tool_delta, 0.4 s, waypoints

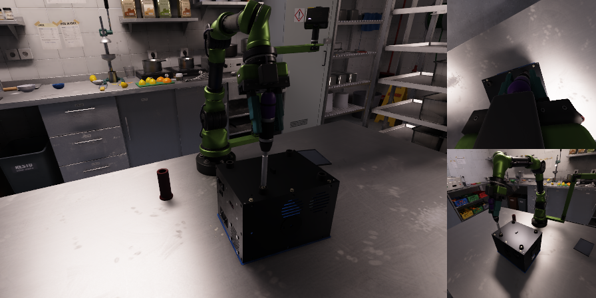R 85 179 491, 9 91 -40, -98 1 -20, 34. Camera 524, -1 42 91, 100 3 0

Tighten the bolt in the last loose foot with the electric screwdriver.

R499500503500500500466
